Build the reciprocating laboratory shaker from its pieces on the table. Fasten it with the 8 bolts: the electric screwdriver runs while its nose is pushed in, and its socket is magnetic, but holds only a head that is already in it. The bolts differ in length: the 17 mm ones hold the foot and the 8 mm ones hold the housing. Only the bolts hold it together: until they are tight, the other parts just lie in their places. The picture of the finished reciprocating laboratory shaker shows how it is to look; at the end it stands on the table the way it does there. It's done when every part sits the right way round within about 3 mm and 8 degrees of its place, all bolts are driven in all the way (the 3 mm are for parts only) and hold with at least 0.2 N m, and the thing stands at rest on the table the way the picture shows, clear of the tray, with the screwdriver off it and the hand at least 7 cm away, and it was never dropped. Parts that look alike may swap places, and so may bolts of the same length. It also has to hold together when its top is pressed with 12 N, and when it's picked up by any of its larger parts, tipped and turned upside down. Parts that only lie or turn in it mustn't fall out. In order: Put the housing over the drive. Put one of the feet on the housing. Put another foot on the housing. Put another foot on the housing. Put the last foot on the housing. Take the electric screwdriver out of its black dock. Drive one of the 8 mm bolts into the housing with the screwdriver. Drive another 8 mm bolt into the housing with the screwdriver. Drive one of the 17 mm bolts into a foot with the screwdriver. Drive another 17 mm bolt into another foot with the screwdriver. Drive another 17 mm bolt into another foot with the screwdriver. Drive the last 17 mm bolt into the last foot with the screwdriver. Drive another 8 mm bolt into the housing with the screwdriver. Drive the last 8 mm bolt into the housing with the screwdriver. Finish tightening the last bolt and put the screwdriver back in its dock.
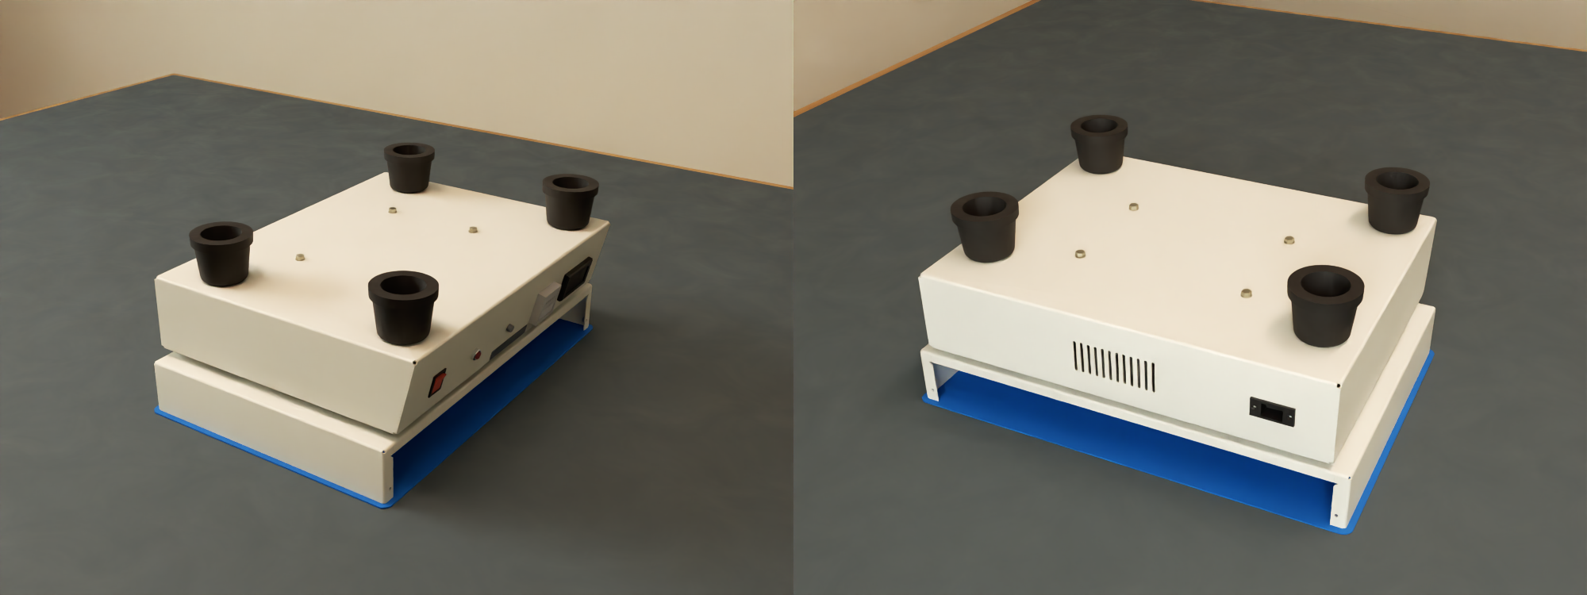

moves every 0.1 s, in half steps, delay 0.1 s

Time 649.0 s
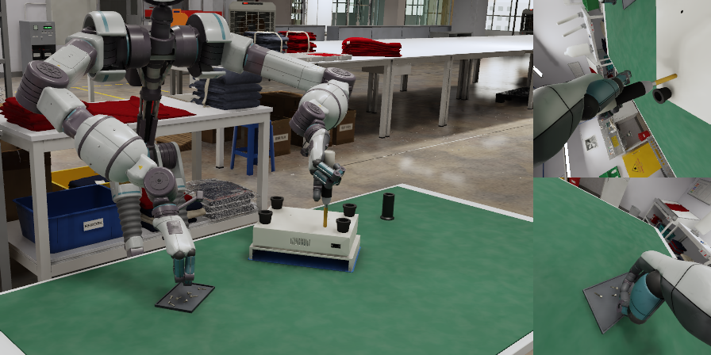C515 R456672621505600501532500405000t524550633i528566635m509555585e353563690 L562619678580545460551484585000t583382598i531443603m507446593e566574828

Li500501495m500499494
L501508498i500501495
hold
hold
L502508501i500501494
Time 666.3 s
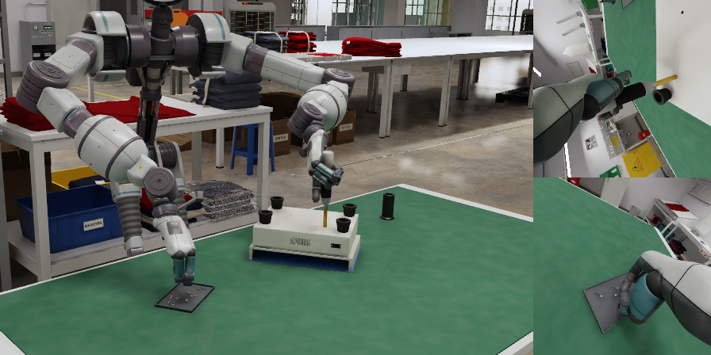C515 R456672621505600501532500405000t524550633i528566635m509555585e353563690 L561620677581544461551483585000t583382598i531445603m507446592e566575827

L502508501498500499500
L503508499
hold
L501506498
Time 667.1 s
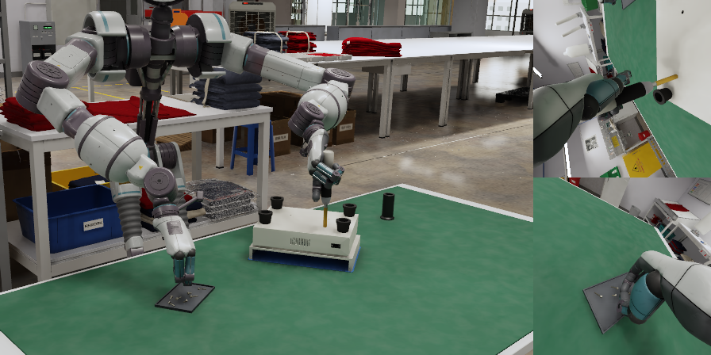C515 R456672621505600501532500405000t524550633i528566635m509555585e353563690 L562619677580544460551483584000t584382598i531445603m507446592e566574827

hold
R500500500
hold
hold
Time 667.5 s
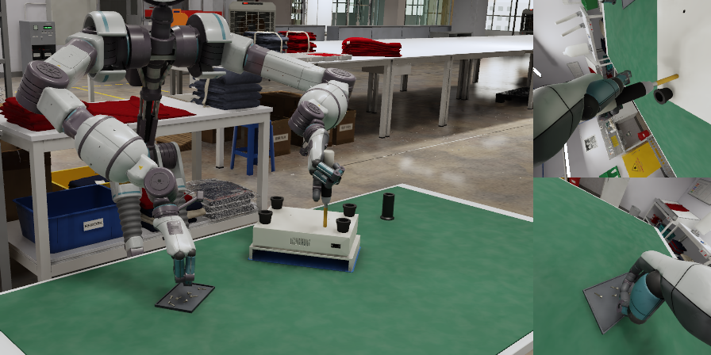C515 R456672621505600501532500405000t524550633i528566635m509555585e353563690 L562619677581544461551483585000t584382598i531445603m507446592e566574827

hold
hold
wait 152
R500500500500498500500
R500500500500496500500t501501499i500500499m500500501
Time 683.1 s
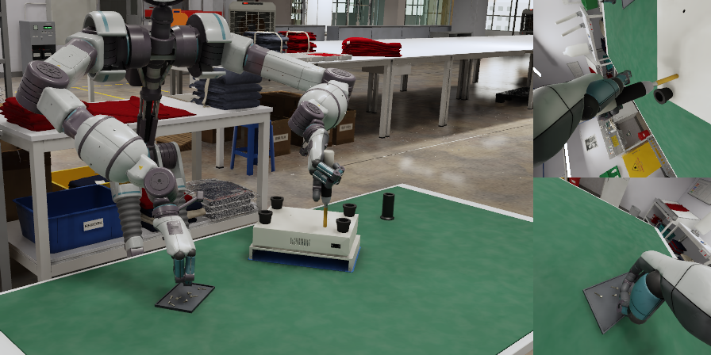C515 R456672621505600502533500405000t524550633i528566635m509555585e353563690 L562619677581544461551483585000t584382598i531445603m507446592e566574827

R501500498500492500500t501498500i500503500m500500503 L498496499497500501500
R501500496500484500500t500495500i499506500m500502505 L498490499
R502500494500476500500 L498484499497500503500
R502500494500468500500m500500503e501484498 L498474499
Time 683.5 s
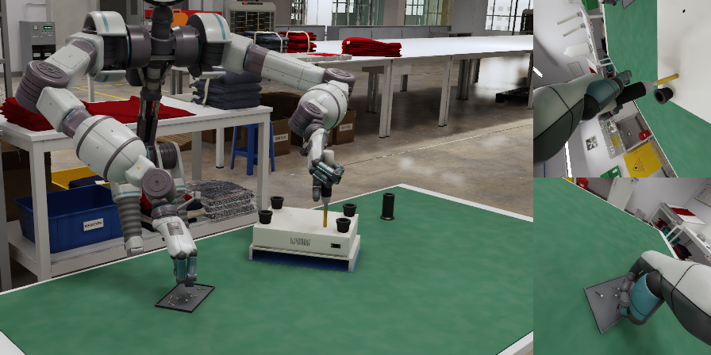C515 R457673621504600502545500411000t524545633i527571635m509556589e353562690 L562617677580544460551485585000t584382598i531445603m507446592e566574827

R500498494500462500500i500502500m500500502 L500470500
R502498494501460498500t500499500m500499502 L500470500e504478499
R503500492503460499500 L500468500
R504500493501460498500m500499501 L500472500
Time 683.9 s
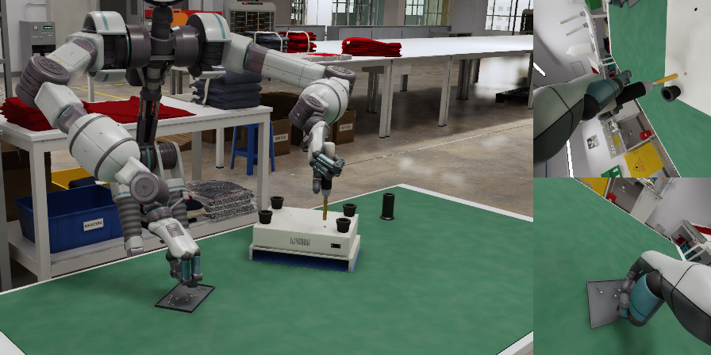C515 R457673619504600503565500424000t524544633i527572635m509555592e354559689 L562612677580544459551485585000t584382598i531445603m507446592e567571827

R504500493500462500500m500499501 L499482502
R502502494500464500500e486558510 L499488502
R501500492501462498500 L498490499
R498504493501460498500
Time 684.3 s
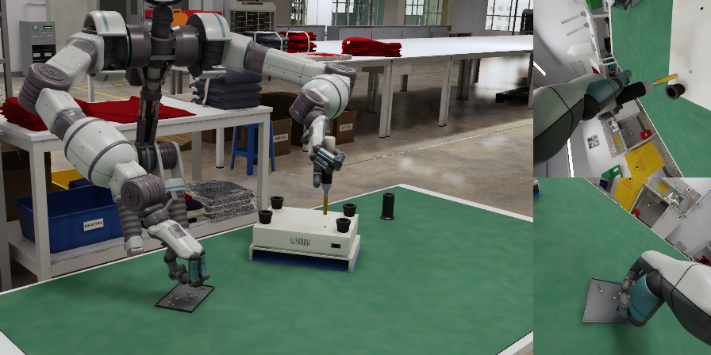C515 R458673618503600505585500447000t524544633i527573635m509555593e353568691 L562609677580544460551485585000t584382598i531445603m507446592e567570827

R503500492500458500500
R506500496500460500500
R504502495500466500500
R504502495500474500500
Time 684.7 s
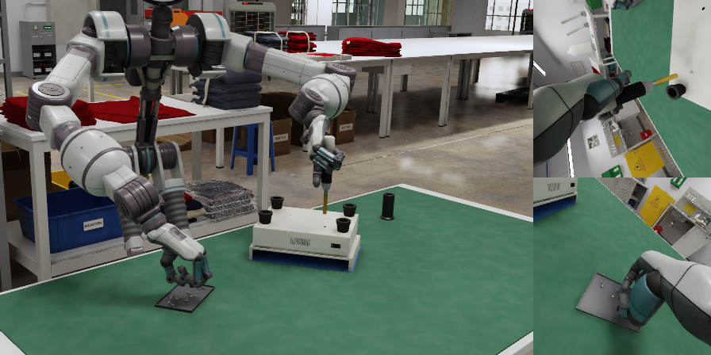C515 R459673617502600505596500471000t524544633i527573635m509555593e357578693 L562609677580544460551485585000t584382598i531445603m507446592e567569827

R503500497500480500500
R501498498500488500500
hold
hold
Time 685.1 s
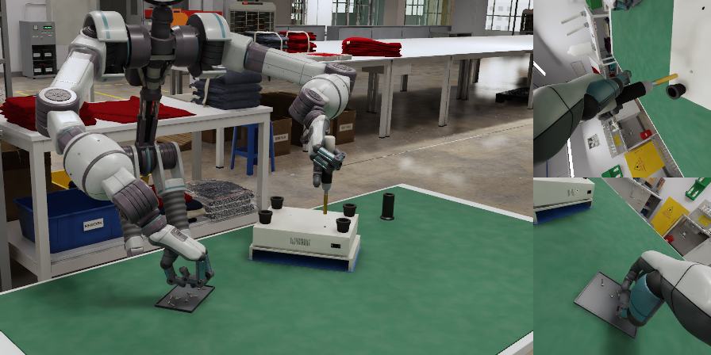C515 R459673616501600505597500478000t524544633i527573635m509555593e361580694 L562609677580544460551485585000t584382598i531445603m507446592e567569827

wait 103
R500504506
R501508511500498500500
R502512518500496500500
R504512520500496500500
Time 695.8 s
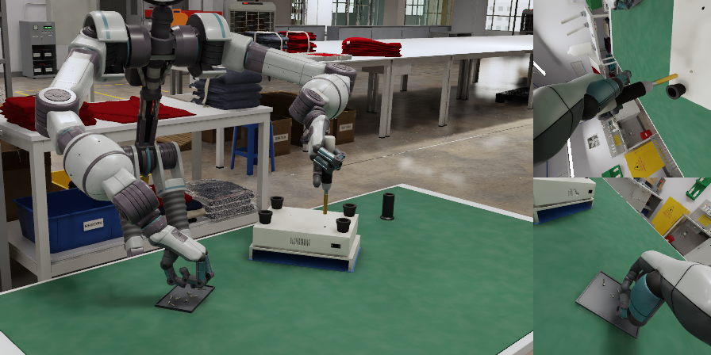C515 R459674618501600505598500479000t524544633i527573635m509555593e360581694 L562609677580544460551485585000t584382598i531445603m507446592e567569827

R504514520500496500500
R502514513
R502516507
R501516503
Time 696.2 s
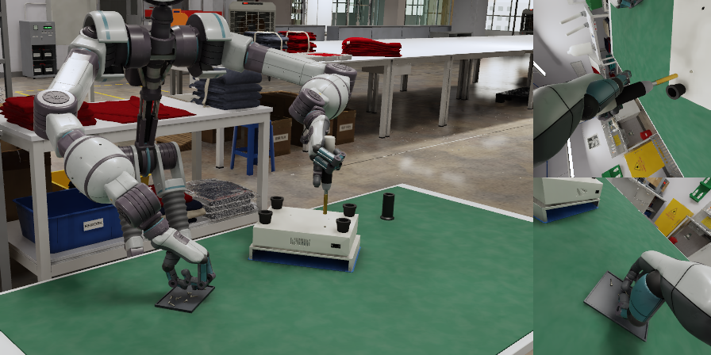C515 R459677621501600505598500481000t524544633i527573635m509555593e360583695 L562609677580544460551485585000t584382598i531445603m507446592e567569827

R499516502
R500510500e504500499
R500506500
R500504500
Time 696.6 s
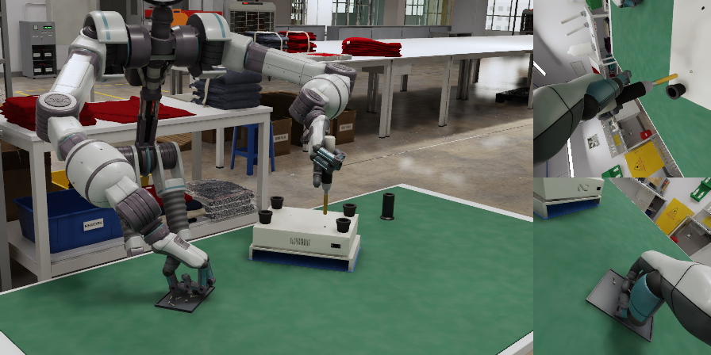C515 R460680621501600505598500481000t524544633i527573635m509555593e361583695 L562609677580544460551485585000t584382598i531445603m507446592e567570827

hold
hold
hold
Ri499500501
hold
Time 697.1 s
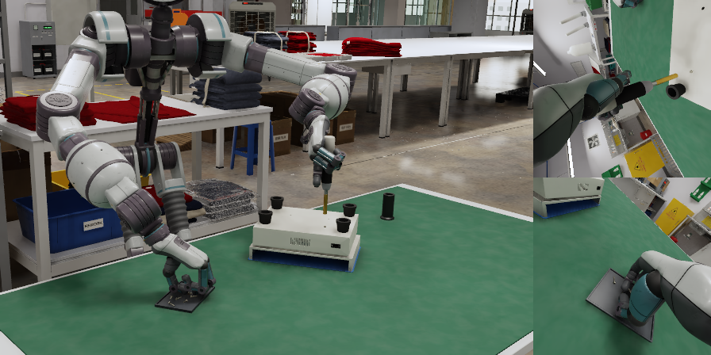C515 R460680621501600505598500481000t524544633i527572635m509555592e361584695 L562609677580544460551485585000t584382598i531445603m507446592e567570827

hold
Rt500503501i500498501
Rt500505500i500496500
Ri500495500
R498498499t500504500i500495500
Rt500499500i500500501
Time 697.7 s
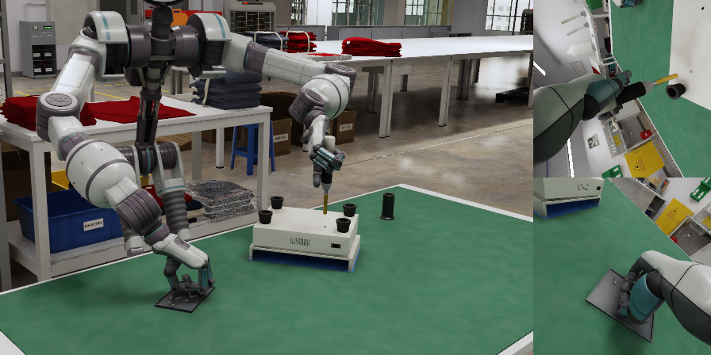C515 R460680621501600505598500481000t524549633i528567635m509554592e361583695 L562609677580544460551485585000t584382598i531445603m507446592e567570827

R500502500t500502499i500499499m500500498
Rt501502499i501498499m500499496
hold
Rm500500496
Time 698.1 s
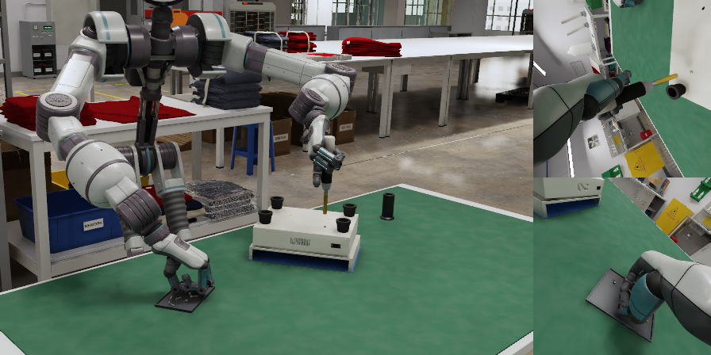C515 R460680621501600505598500481000t524550633i528566635m509554590e361584695 L562609677580544460551485585000t584382598i531445603m507446592e567570827

Rm500500497
R497500501m500500497
R497496501m500500498
R498490499
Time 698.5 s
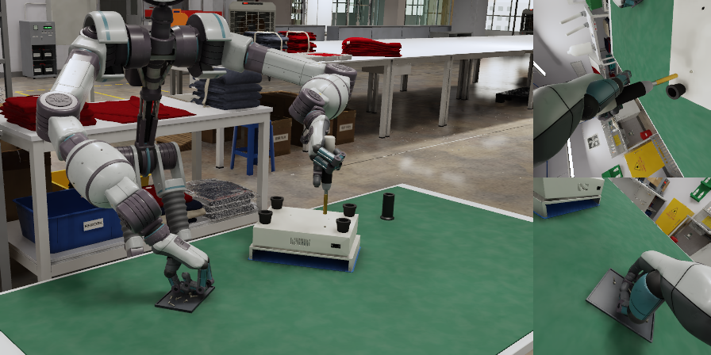C515 R460680621501600505598500481000t524550633i528566635m509554586e360583695 L562609677580544460551485585000t584382598i531445603m507446592e567570827

R500484500t500502499
R499480496
R498476489
R496474480
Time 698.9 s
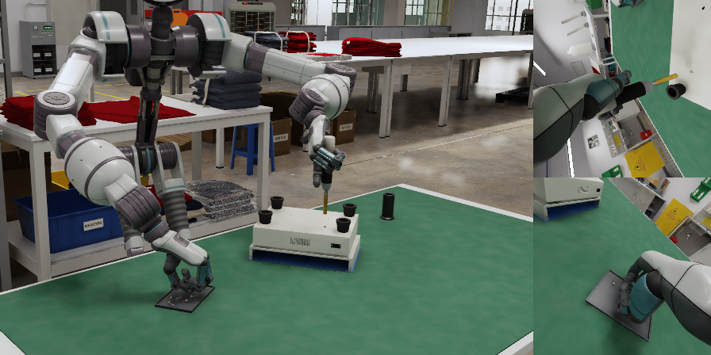C515 R459677621501600505598500481000t524550633i528566635m509554585e359582694 L562609677580544460551485585000t584382598i531445603m507446592e567570827

R496476475
R496482480
R498490489
hold
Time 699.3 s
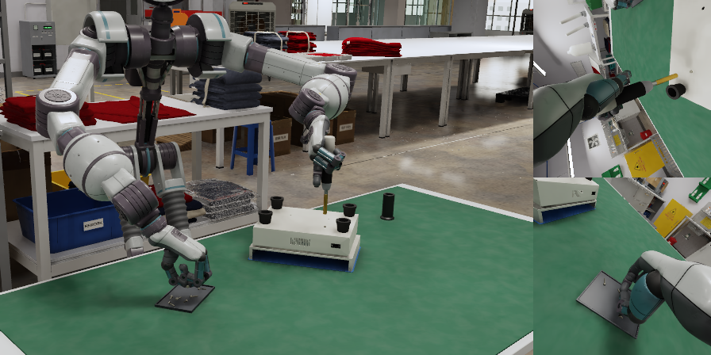C515 R459672616501600505598500481000t524550633i528566635m509554585e361580694 L562609677580544460551485585000t584382598i531445603m507446592e567570827

R500500500
hold
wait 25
Rt501501500
Ri500498499
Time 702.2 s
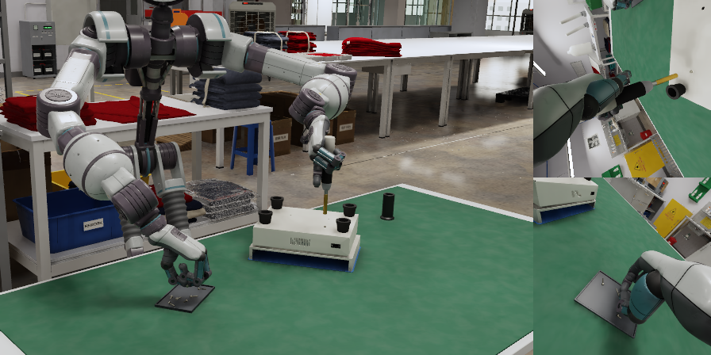C515 R459672616501600505598500481000t524550633i528566635m509554585e362581694 L562609677580544460551485585000t584382598i531445603m507446592e567570827

hold
hold
hold
hold
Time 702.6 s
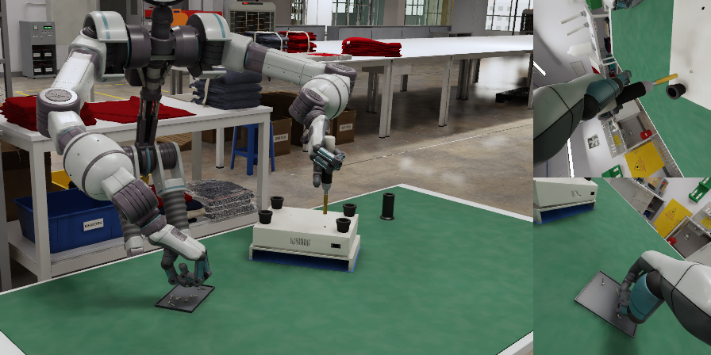C515 R459672616501600505598500481000t525550633i528566635m509554585e362581694 L562609677580544460551485585000t584382598i531445603m507446592e567570827

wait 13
R499496502498500499500 L496498499
R501490504 L485500493503504503500
R502484511494500500500t500501500 L472500484505508504500
R506478521485500499500e454468493 L456502474505512504500
R507474534477498499500 L440504465507516504500
